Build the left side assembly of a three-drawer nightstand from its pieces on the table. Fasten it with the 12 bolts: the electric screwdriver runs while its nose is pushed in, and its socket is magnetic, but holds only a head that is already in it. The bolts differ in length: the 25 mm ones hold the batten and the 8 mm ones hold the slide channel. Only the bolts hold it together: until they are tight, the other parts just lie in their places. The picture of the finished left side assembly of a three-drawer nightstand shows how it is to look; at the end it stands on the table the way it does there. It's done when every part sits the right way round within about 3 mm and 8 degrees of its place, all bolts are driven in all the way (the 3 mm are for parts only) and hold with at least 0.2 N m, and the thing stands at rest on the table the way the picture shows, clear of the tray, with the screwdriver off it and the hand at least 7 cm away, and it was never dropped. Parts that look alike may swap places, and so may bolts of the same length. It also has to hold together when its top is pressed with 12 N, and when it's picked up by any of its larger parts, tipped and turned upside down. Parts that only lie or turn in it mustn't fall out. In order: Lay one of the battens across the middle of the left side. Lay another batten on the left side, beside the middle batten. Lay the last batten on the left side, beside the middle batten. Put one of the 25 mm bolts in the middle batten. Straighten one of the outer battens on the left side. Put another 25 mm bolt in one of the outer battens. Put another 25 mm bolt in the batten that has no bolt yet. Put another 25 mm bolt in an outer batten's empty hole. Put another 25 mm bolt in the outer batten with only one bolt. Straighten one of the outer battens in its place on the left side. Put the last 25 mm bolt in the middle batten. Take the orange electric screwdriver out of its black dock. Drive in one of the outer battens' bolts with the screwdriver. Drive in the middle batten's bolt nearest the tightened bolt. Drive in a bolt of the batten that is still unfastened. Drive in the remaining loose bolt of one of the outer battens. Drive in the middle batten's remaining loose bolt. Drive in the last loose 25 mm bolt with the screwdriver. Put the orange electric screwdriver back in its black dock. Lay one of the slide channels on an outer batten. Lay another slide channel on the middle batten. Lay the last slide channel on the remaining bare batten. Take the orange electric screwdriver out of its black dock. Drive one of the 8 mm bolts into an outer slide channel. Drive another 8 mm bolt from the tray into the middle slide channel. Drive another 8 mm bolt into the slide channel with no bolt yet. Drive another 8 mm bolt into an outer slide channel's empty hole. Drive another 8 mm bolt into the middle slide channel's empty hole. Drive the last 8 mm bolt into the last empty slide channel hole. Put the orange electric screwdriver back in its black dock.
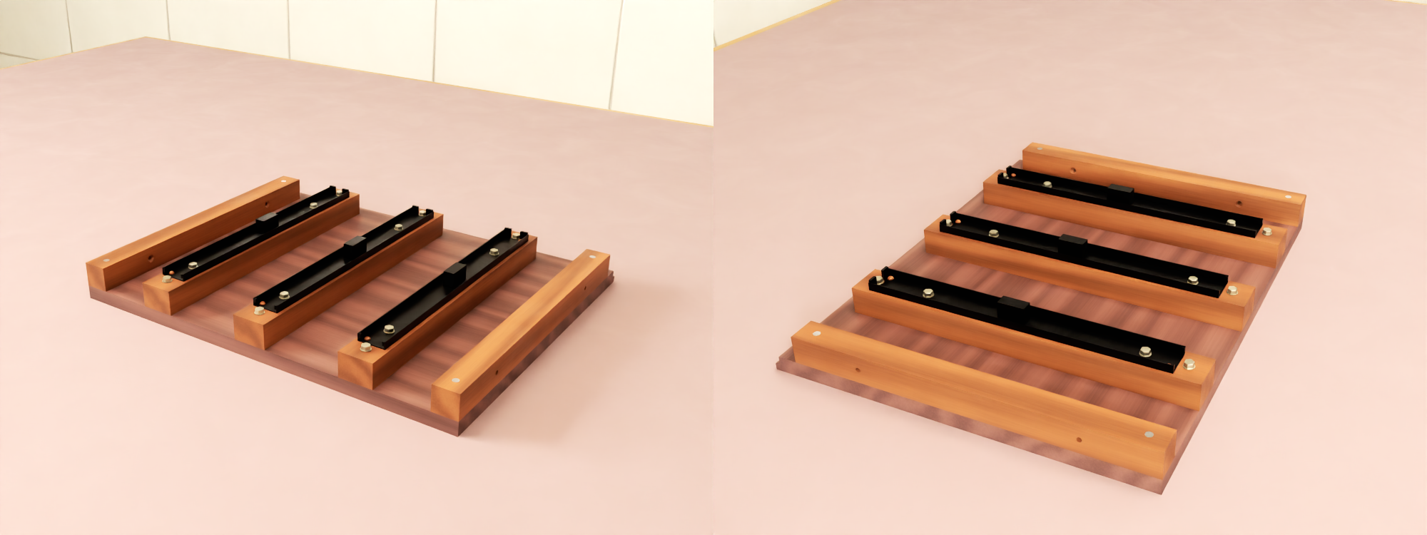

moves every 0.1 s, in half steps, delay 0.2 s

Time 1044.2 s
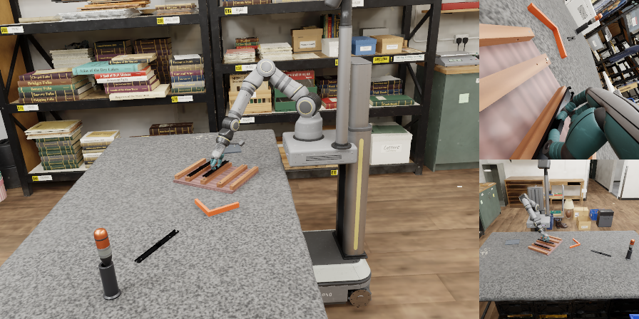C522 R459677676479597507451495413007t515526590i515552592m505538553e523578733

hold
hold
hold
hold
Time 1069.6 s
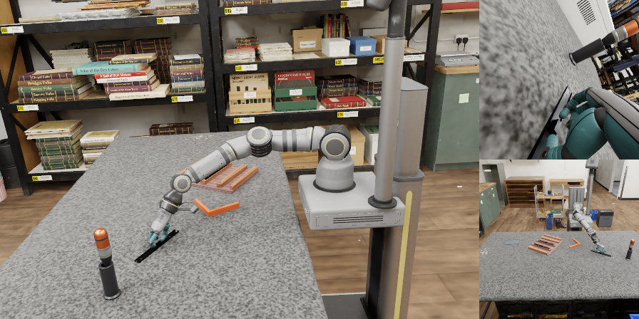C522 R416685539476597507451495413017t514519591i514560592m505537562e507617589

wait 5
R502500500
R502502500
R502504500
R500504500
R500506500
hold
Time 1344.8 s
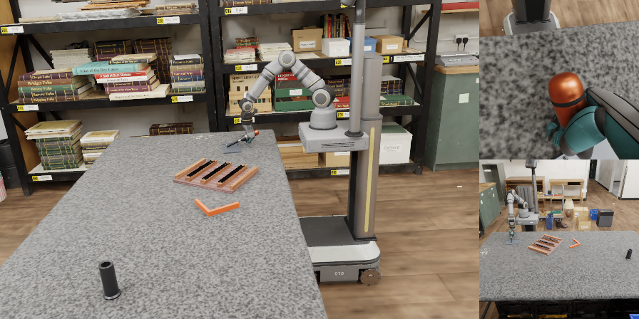C522 R498679781471575559539566436000t513531602i517537603m505537601e554573775

R493476479
R491478471
R491480473
R491484479
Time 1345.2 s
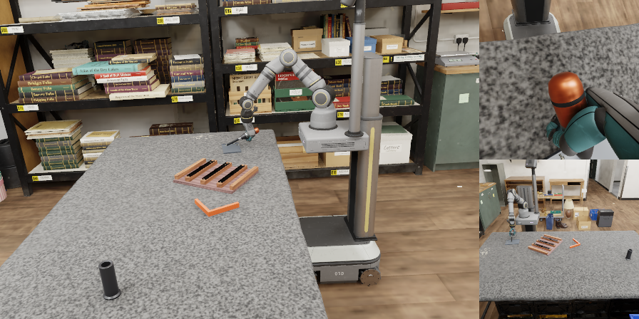C522 R498676780471575560539566436000t513531602i517537603m505537601e556571774

hold
hold
hold
hold
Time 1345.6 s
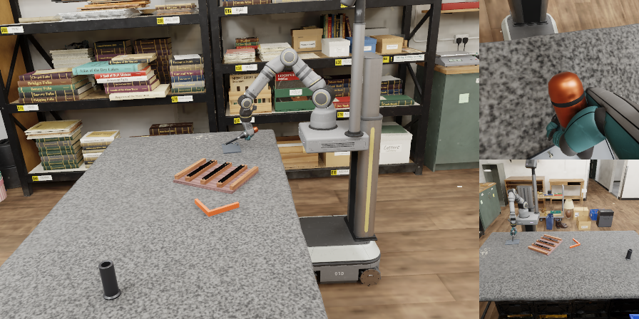C522 R497674776471575559539566436000t513531602i517537603m505537601e556570772

hold
hold
hold
hold
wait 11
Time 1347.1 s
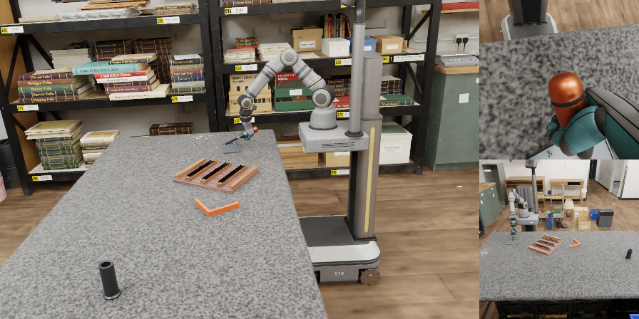C522 R497674776471575559539566436000t513531602i517537603m505537601e556570772

hold
hold
hold
hold
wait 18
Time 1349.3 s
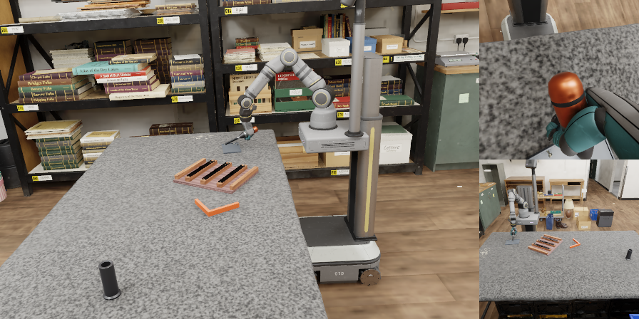C522 R497674776471575559539566436000t513531602i517537603m505537601e556570772

hold
hold
hold
hold
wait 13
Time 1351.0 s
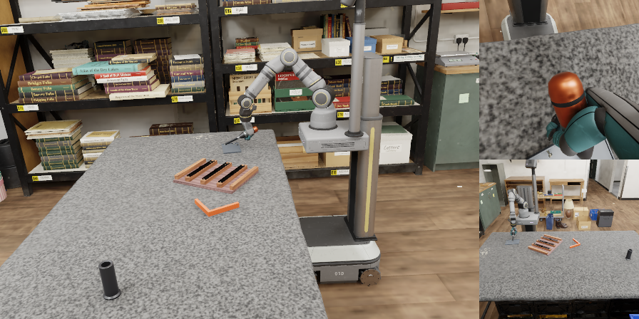C522 R497674776471575559539566436000t513531602i517537603m505537601e556570772

R500494500
R500486498
R499474492498504498500
R498462480497510492500
R496454464496518486500
R492454447496524480500
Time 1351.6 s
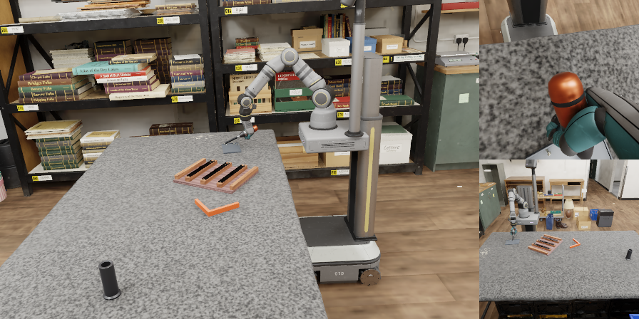C522 R497671775472575560539566435000t513531602i517537603m505537601e556570772

R490456433493530475500
R489462425493536471500
R489468423490540469500
R489472423488540469500
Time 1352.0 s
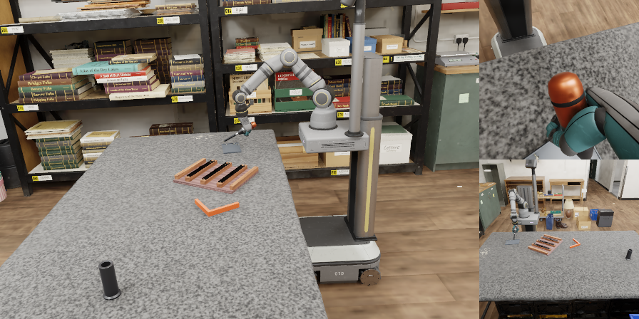C522 R496665767488579560537560429000t513531602i517537603m505537601e555571770

R489474425487540471500
R491474425487542471500
R491474426485542474500
R491474426485542474500
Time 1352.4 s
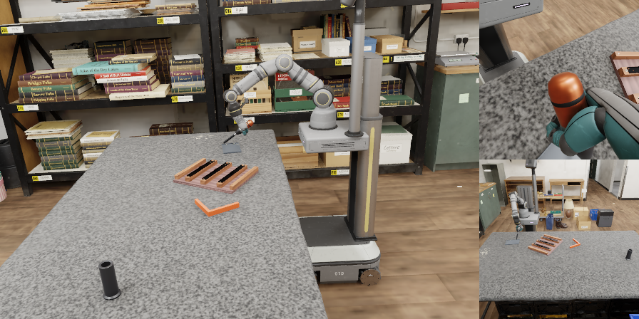C522 R495660755514582555529550418000t513531602i517537603m505537601e548577767

R489474427483542476500
R489474427481542476500
R490476429481542476500
R490476431479542478500
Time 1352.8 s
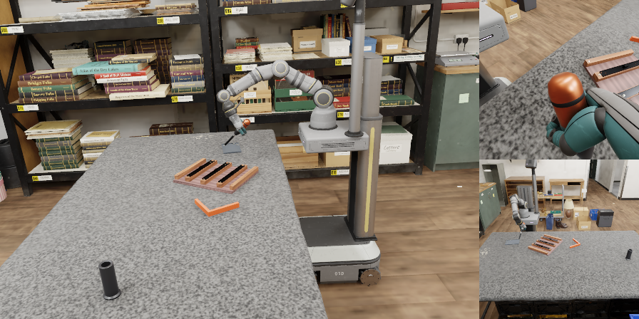C522 R494657743538582543515540410000t513531602i517537603m505537601e543583765

R492478430479544478500
R494478432480544480500
R496480432480544480500
R496482432480544482500
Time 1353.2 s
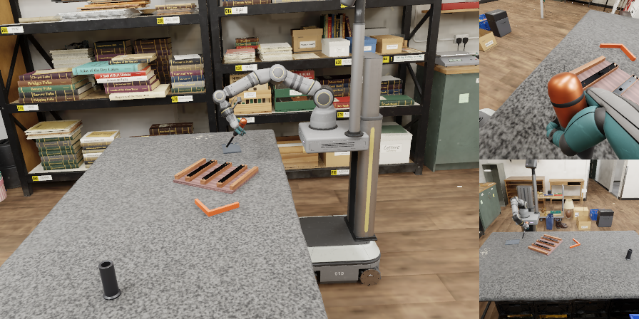C522 R493653731555580523498529404000t513532602i517537603m505537601e539589764

R494482432478544484500
R494482434478544484500
R493482436476546487500
R493482438476546487500
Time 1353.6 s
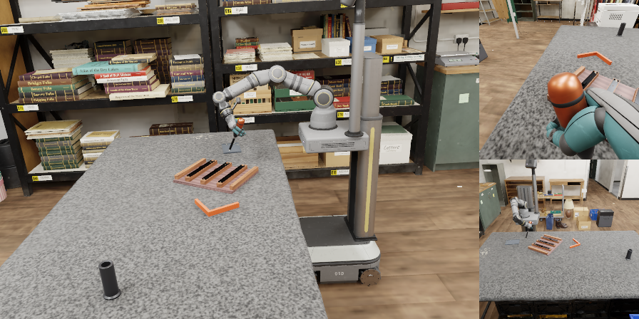C522 R493651719566575500477520405000t513532602i517537603m505537601e539590764

R493484440476546487500
R495486440477546489500
R497488438477546489500
R497488438479546490500
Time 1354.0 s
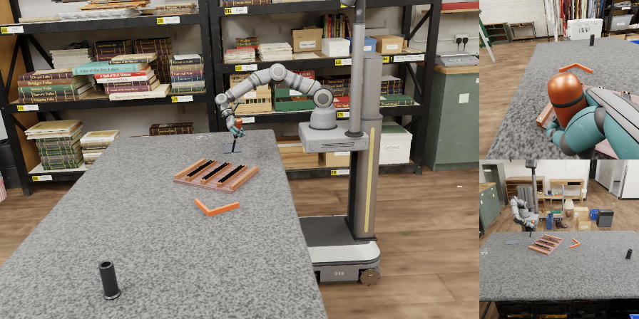C522 R492648709569568475456511411000t513532602i517537603m505537601e540589767

R497488436479546490500t506520492i498483491m500497499
R499488436477546491500
R501488437477548493500i498482490
R503486437477548493500t504520492i498483491
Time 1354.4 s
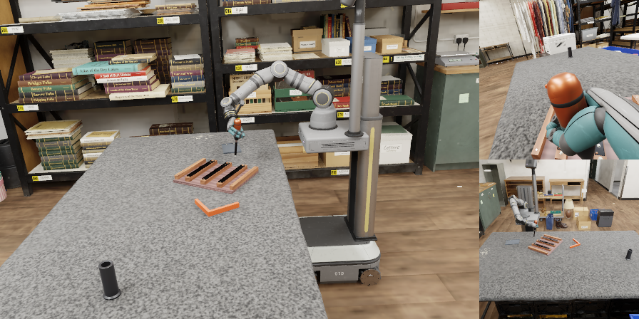C522 R491646698564559451436505423000t513532602i517538604m505537601e542586769

R503486437479546494500
R503484441481542494500i498482490
R502486451483536496500
R502490466488526497500
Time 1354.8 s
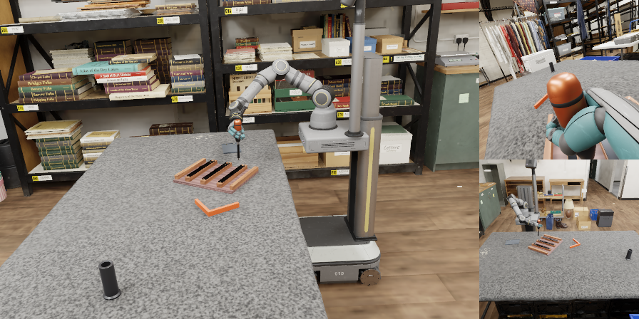C522 R491644687551549429419499441000t514532602i517539604m505536601e544584773

R502494480494518499500
R503496490
hold
hold
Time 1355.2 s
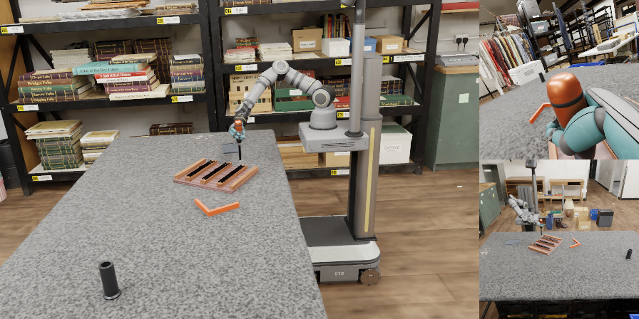C522 R491643681541543420411498454000t514532602i517539604m505536601e544586777

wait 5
Rt504519492
hold
hold
hold
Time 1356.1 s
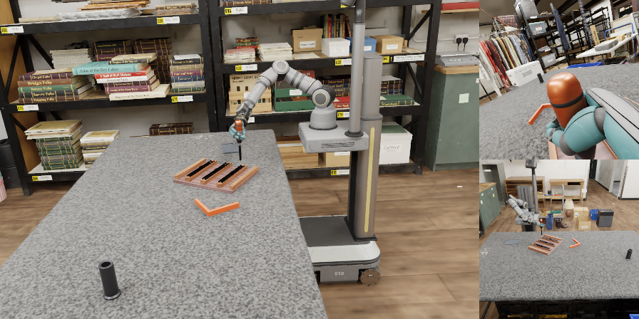C522 R491642681540543419411498455000t514532602i517539604m505536601e544586777

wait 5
Rt503519493
hold
hold
Ri498482490
hold
hold
hold
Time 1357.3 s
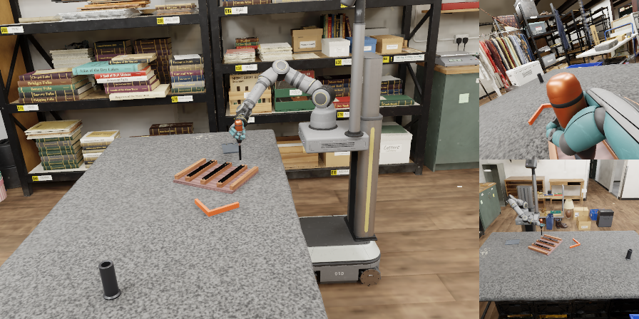C522 R491642681540543419411497455000t513531602i517539604m505536601e544586777

hold
hold
hold
Ri498481489
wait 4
R500498498
R499500494
R501504488498500500500
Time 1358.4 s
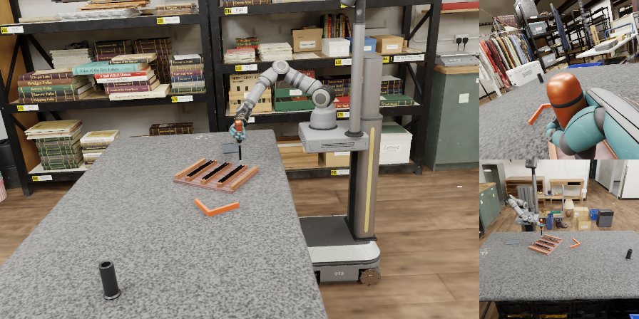C522 R491642681540543419411497455000t513531602i517538604m505536601e544586777

R502508480496500500500
R504512479
R502514482496500500500
R501514488
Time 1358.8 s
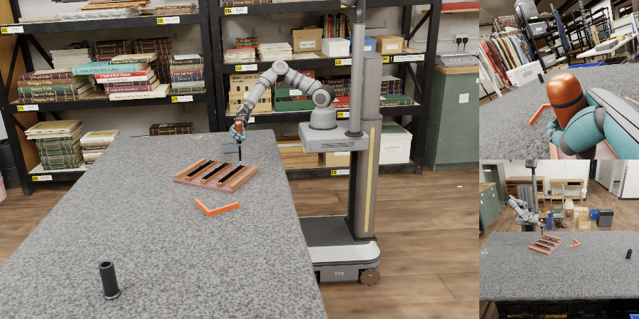C522 R491643679540542419411497455000t513531602i517538604m505536601e543587777

R499510494
hold
hold
hold
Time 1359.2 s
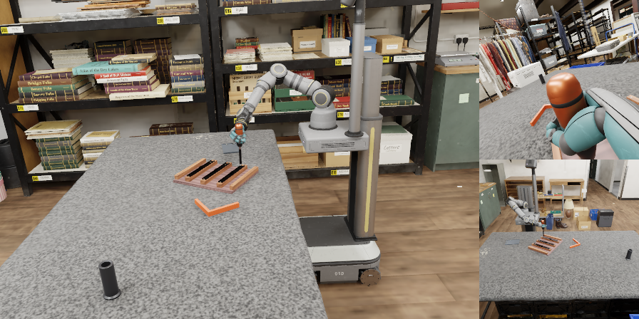C522 R491646676540541418411496455000t513531602i517538604m505536601e541591777

hold
hold
hold
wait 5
Rt503519493
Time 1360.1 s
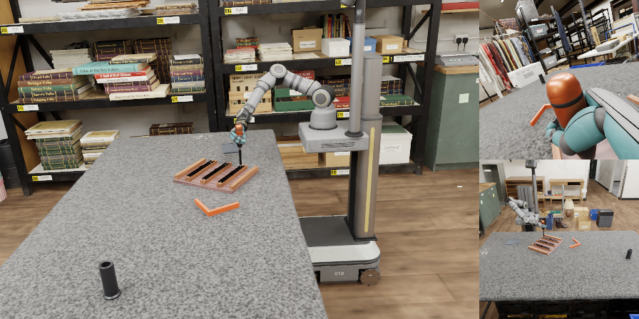C522 R491646676540541418411496455000t513531602i517538604m505536601e541591777

hold
hold
hold
R502500502
R502500500
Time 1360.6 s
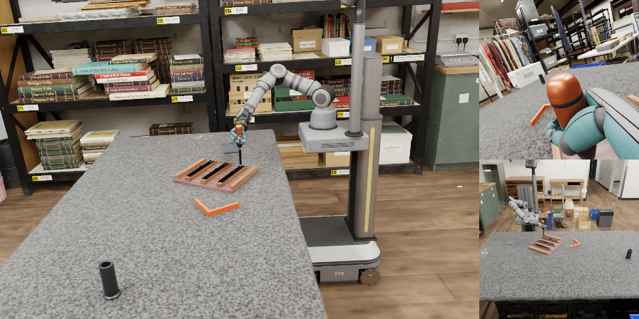C522 R491646676540541418411496455000t513531602i517538604m505536601e541591777

R502502500
R502502498
hold
R500502498
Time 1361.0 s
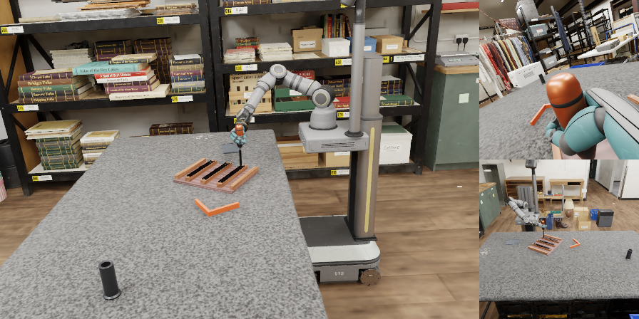C522 R491646676540541418411496455000t513531602i517538604m505536601e541592777

R500502500
R500504500
hold
R498502500
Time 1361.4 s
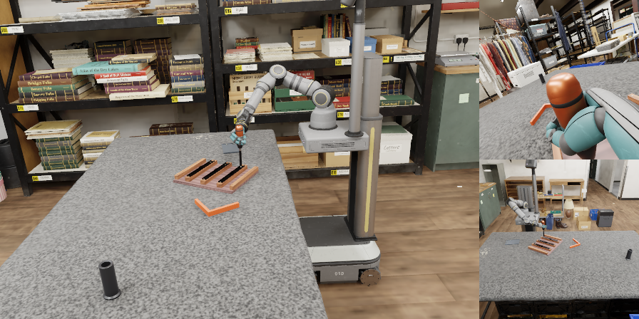C522 R491647675540541418411496455000t513531602i517538604m505536601e541592777

R496502500
R496502498
R496504498
R496504498
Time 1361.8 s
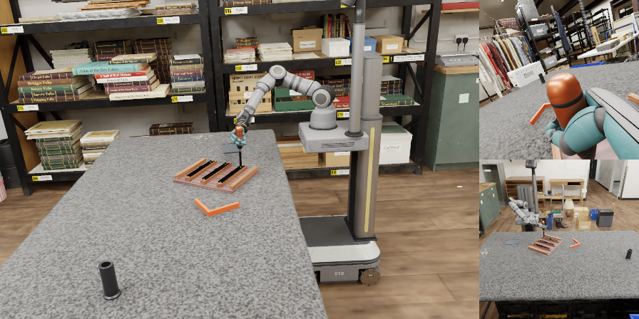C522 R491648675540541418411496455000t513531602i517538604m505536601e540593776

R496504500
hold
R500498502
Ri498481489
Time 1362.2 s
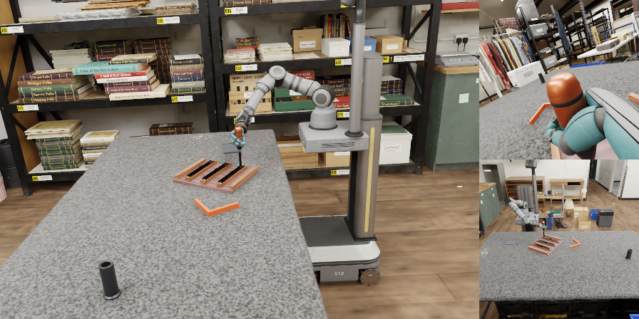C522 R490648675540541418411496455000t513531602i517538604m505536601e540593776

hold
hold
hold
hold
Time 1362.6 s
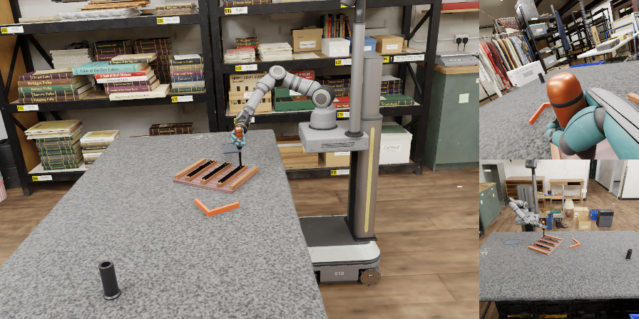C522 R490648675540541418411496455000t513531602i517538604m505536601e540593776

hold
hold
hold
R504498502
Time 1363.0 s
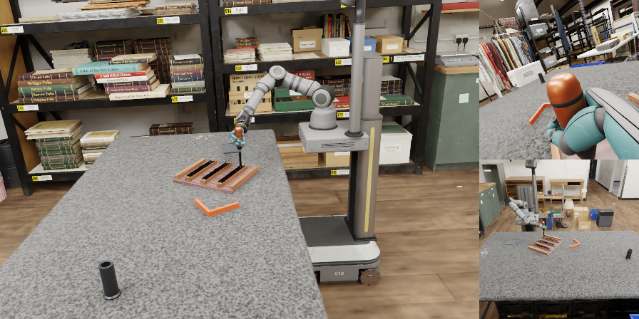C522 R490648675540541418411496455000t513531602i517538604m505536601e540593776

R508498503
R511498505
R511500505
R509498505
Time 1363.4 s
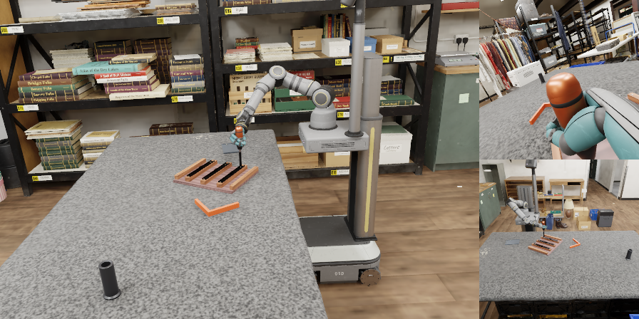C522 R491648675540541418411496455000t513531602i517538604m505536601e540593776

R508498503t503518493
R504498504
R500498502
R494498501
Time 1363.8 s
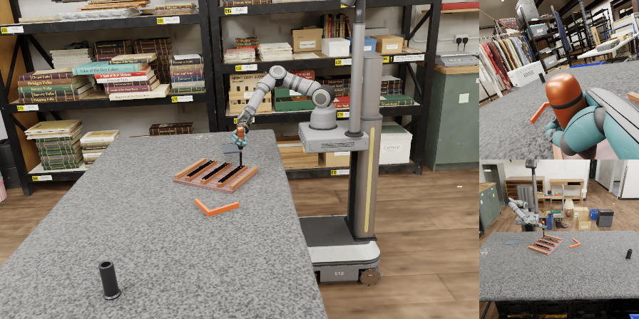C522 R492648675540541418411496455000t513531602i517538604m505536601e541593778

R492498499
R492498499
hold
hold
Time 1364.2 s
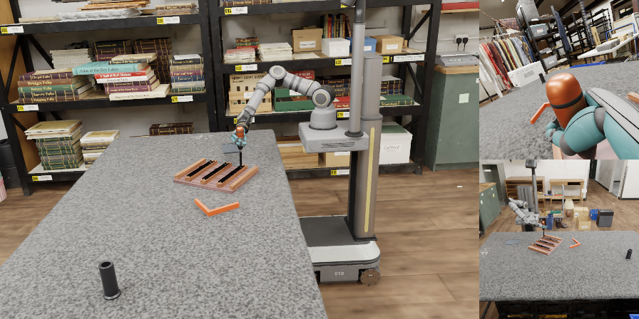C522 R492648675540540418411496455000t513531602i517538604m505536601e540593777

hold
hold
hold
Ri498480488
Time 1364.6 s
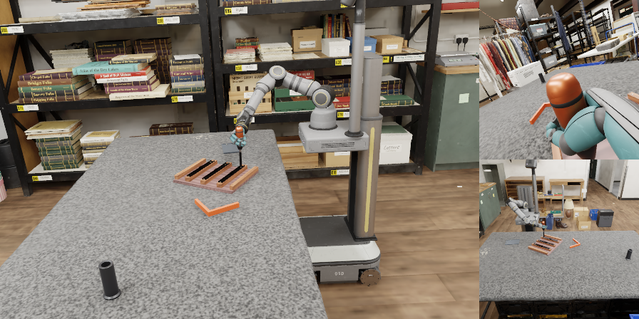C522 R491648675540541418411496455000t513531602i517538604m505536601e540593777

hold
R500502502
R500506502
R500508502
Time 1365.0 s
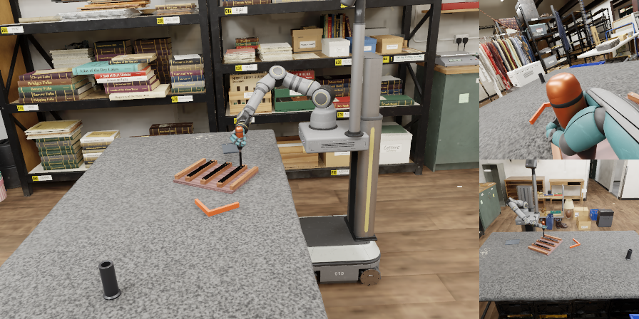C522 R491648675540541418411496455000t513531602i517538604m505536601e540593777

R500510502
hold
hold
hold
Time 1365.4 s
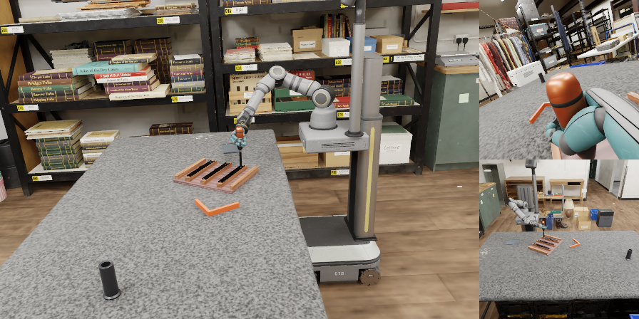C522 R491649675540541418411496455000t513531602i517538604m505536601e540594777

hold
hold
R500506502
hold
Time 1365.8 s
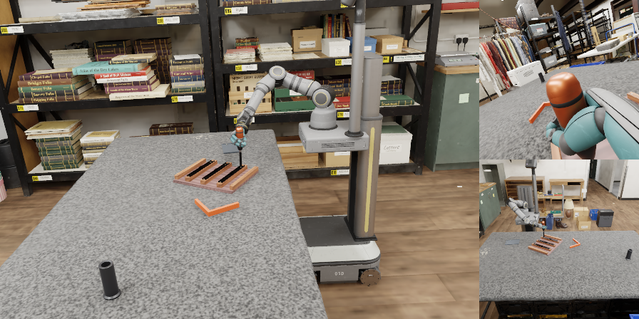C522 R491649675540541418411496455000t513531602i517538604m505536601e540594777

hold
Rt502518494
R500506500
hold
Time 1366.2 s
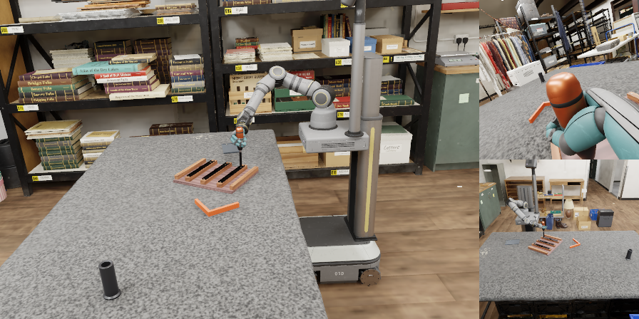C522 R491649675540541418411496455000t513531602i517538604m505536601e540594777

hold
R498506502t502519493
hold
R498506502
